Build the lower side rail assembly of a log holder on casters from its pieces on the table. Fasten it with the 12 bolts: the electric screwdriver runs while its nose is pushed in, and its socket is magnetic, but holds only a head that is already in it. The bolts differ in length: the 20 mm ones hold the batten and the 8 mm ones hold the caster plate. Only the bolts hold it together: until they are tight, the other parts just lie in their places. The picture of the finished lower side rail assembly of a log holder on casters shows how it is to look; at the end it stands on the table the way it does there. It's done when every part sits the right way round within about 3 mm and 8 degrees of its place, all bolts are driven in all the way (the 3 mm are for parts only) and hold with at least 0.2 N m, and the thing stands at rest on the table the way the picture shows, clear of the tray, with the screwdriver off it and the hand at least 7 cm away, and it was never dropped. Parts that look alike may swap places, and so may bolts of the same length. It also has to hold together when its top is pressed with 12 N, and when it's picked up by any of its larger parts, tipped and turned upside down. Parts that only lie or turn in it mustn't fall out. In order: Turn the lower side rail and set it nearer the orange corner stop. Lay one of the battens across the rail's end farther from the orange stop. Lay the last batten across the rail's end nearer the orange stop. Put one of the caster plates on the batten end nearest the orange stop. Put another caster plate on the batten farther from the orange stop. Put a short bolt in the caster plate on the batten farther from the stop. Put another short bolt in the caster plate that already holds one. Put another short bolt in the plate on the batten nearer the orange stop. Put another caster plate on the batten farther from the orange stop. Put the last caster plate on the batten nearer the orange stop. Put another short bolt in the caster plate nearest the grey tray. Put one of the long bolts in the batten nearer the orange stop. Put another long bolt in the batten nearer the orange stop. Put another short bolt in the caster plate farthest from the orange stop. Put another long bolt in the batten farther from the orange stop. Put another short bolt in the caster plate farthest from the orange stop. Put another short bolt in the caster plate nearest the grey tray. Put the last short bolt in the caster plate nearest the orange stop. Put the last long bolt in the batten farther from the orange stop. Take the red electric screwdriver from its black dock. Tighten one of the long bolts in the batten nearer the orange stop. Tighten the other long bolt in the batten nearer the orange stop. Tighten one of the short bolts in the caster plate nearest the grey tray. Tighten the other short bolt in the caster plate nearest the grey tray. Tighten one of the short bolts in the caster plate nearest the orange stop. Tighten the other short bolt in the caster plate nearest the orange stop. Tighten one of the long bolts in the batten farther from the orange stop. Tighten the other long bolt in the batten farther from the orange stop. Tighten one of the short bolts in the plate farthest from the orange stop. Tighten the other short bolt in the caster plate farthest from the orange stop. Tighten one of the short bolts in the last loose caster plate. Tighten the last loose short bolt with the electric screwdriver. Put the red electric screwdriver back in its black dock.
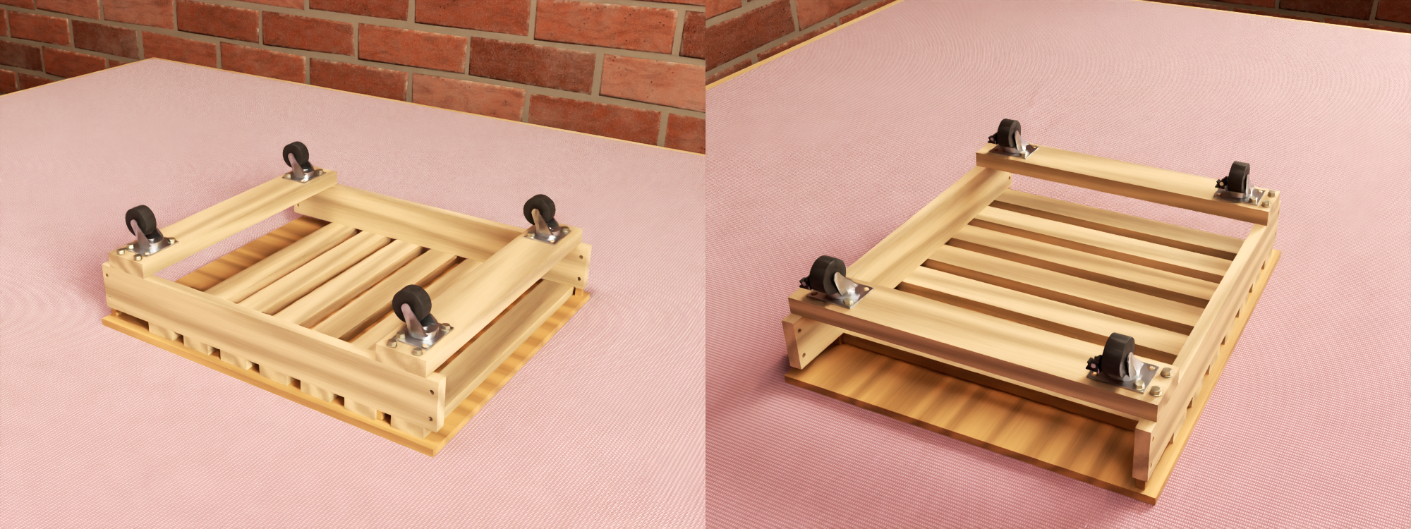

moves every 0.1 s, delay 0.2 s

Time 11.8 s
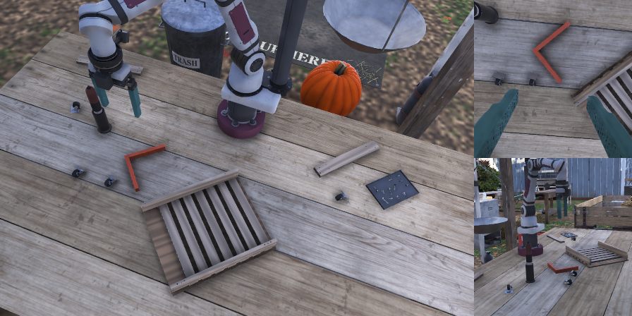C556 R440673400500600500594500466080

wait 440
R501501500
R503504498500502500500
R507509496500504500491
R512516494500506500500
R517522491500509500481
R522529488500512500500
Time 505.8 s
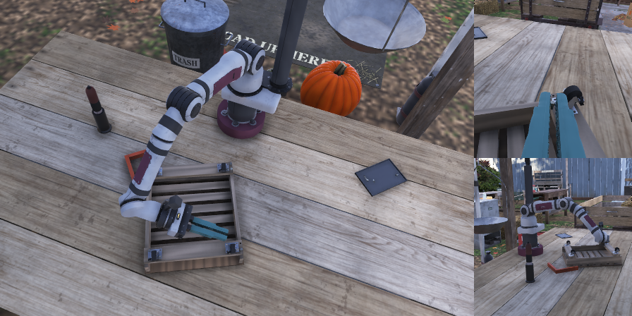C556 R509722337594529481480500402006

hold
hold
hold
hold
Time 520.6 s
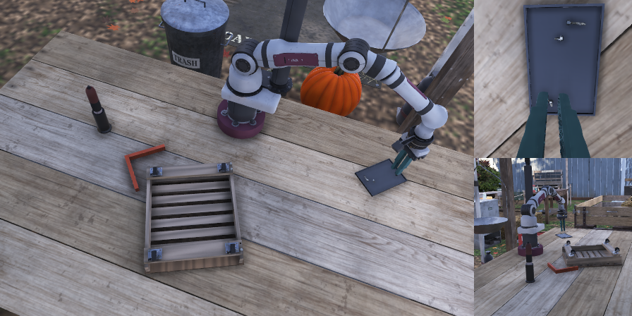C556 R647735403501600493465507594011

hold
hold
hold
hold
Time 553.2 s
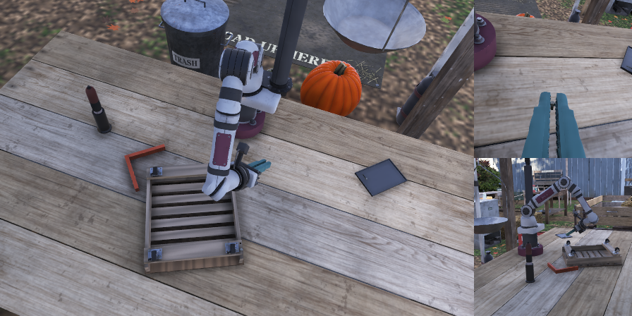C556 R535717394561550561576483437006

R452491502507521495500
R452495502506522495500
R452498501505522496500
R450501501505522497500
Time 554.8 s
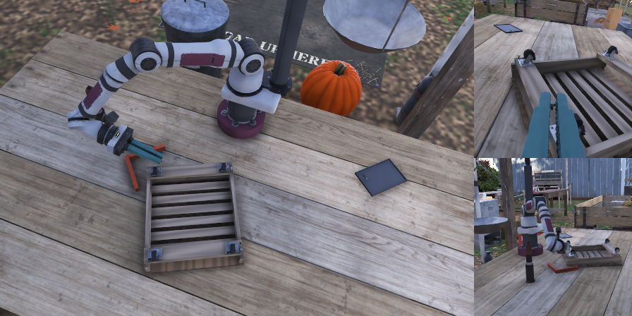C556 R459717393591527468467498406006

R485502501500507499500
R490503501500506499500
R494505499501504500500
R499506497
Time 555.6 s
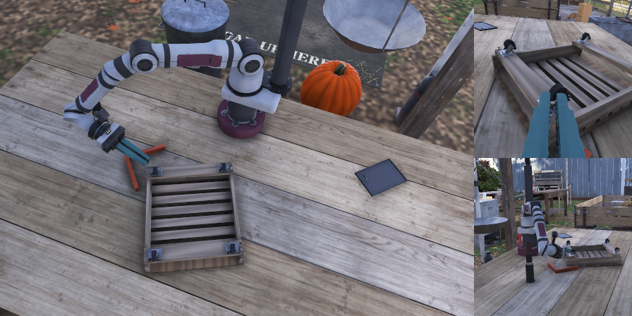C556 R450721392585526454452500412006

R502503499
R501501499
hold
hold
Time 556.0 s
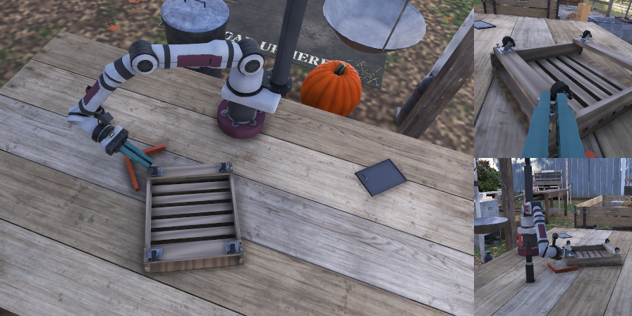C556 R452723391585526454452500412006

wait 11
R500501500
R500503500
R500504500
R500503500
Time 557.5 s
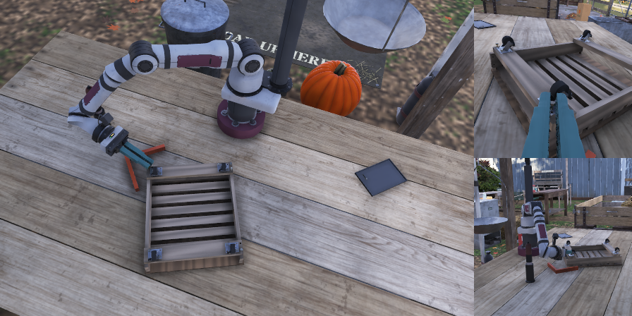C556 R452723391585526454452500412006

R501503499
R501503499
R501502500
R501502500
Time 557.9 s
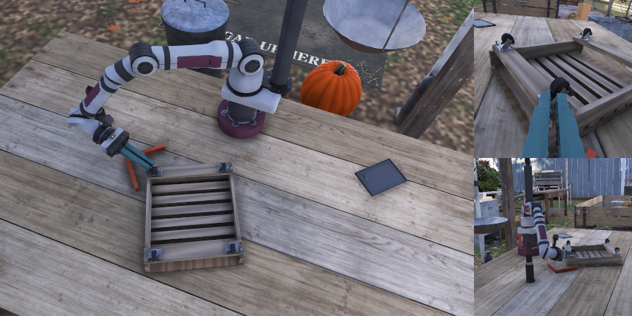C556 R452725391585526454452500412006

R501503500
hold
hold
hold
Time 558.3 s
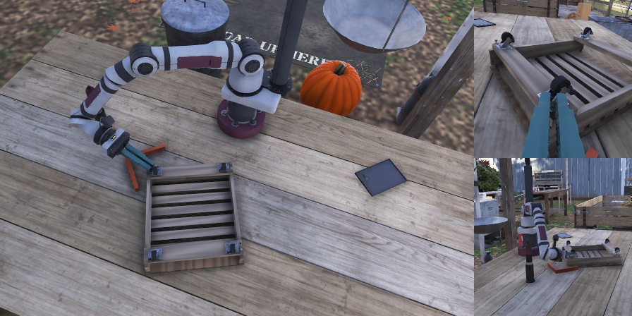C556 R453726391585526454452500412006

hold
hold
hold
R500500500500500500504
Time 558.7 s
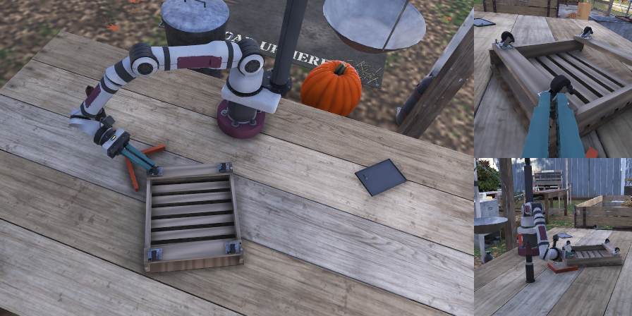C556 R453726391585526454452500412006

R500502500
R500503500
R500502500
hold
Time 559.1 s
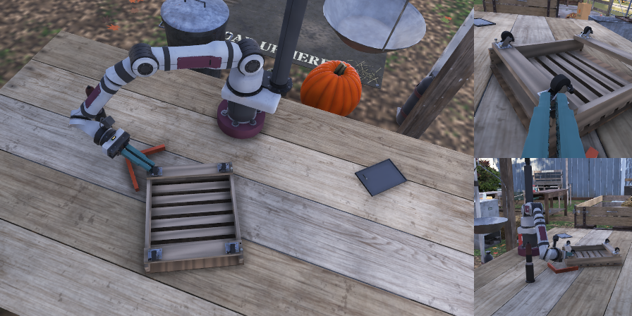C556 R453726391585526454452500412006

hold
R500502500500500500514
R500502500500500500504
R500501500500500501494
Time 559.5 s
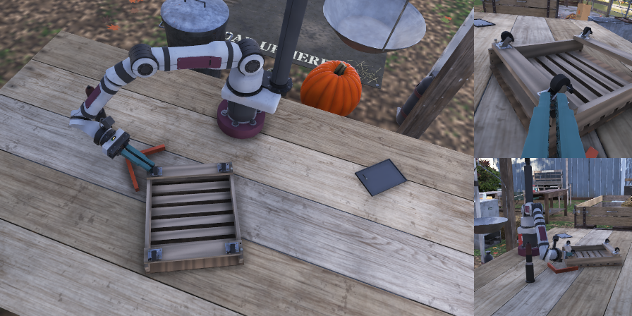C556 R453726391585526454452500412013

R500500500500500501494
hold
R501500500
hold
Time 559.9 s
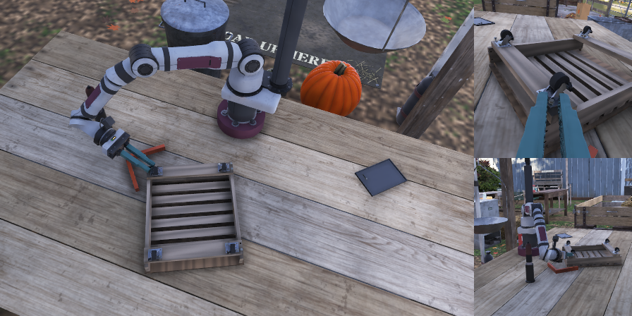C556 R452727391584526453452499412013

hold
hold
hold
hold
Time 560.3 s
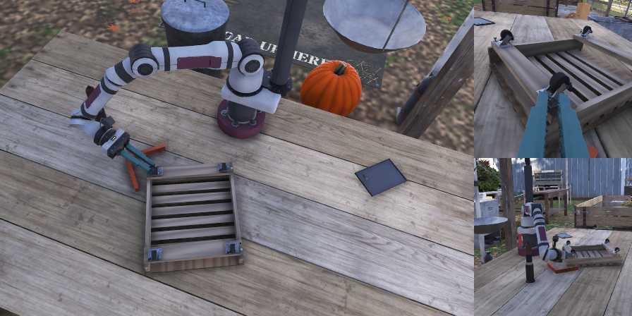C556 R452727391584526453452499412011

hold
hold
hold
hold
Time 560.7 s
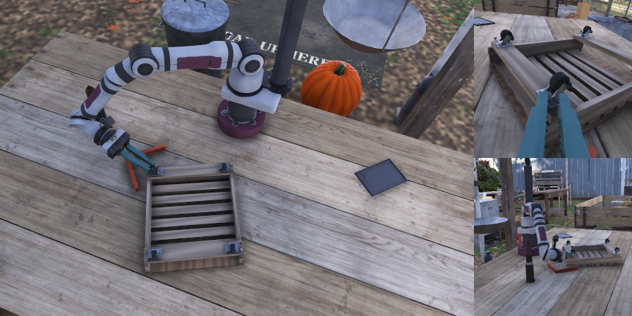C556 R452727391584526453452499412011

hold
hold
hold
hold
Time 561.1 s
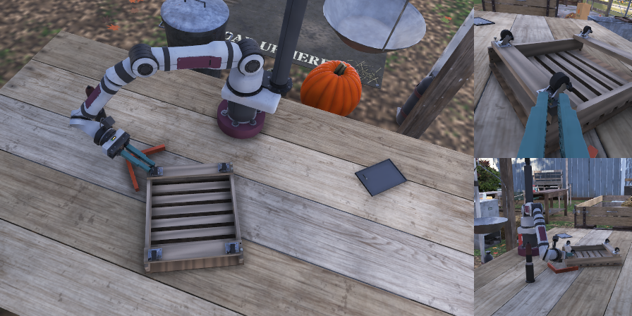C556 R452727391584526453452499412011

hold
hold
hold
hold
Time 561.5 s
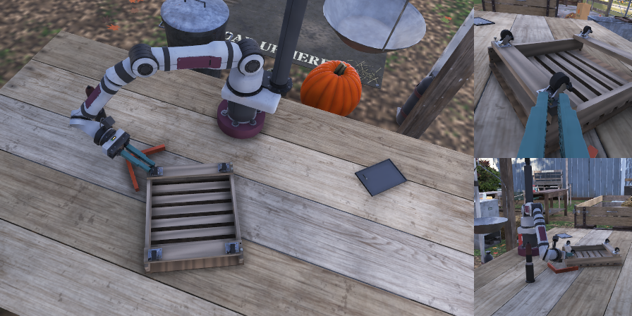C556 R452727391584526453452499412011

hold
hold
hold
hold
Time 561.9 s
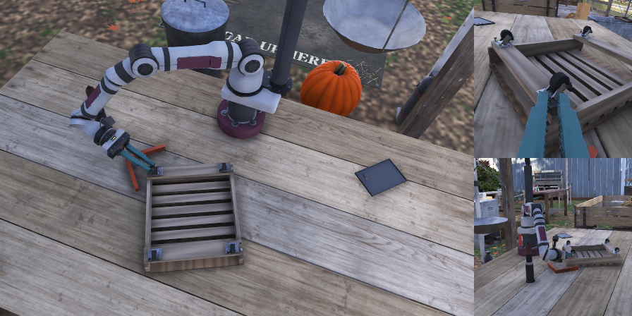C556 R452727391584526453452499412011

hold
hold
hold
hold
hold
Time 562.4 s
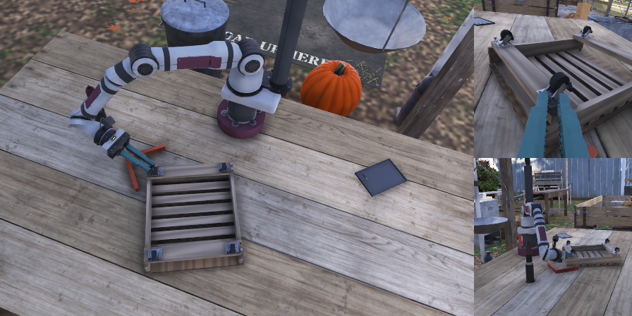C556 R452727391584526453452499412011

hold
hold
hold
hold
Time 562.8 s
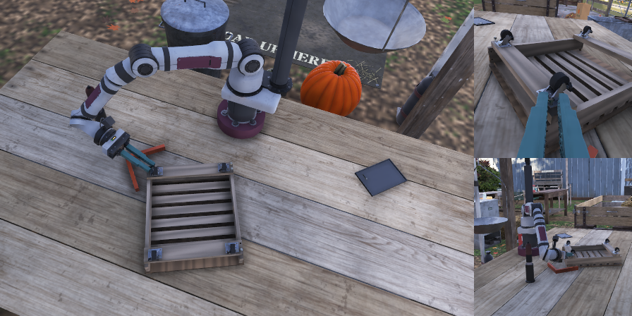C556 R452727391584526453452499412011

hold
hold
hold
hold
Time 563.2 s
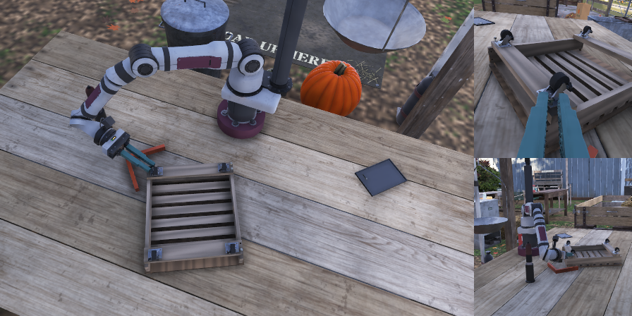C556 R452727391584526453452499412011

hold
hold
hold
hold
hold
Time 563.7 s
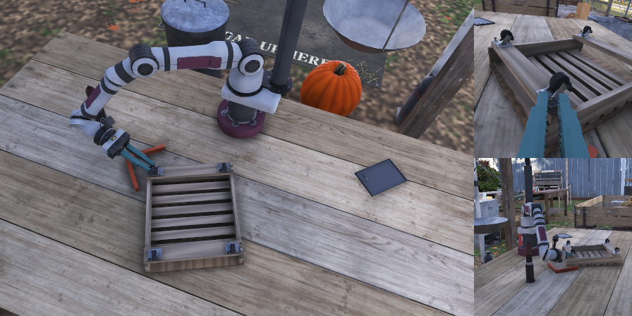C556 R452727391584526453452499412011

hold
hold
hold
hold
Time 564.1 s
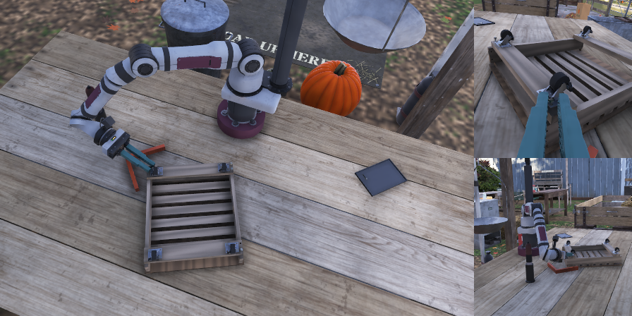C556 R452727391584526453452499412011

hold
hold
hold
hold
hold
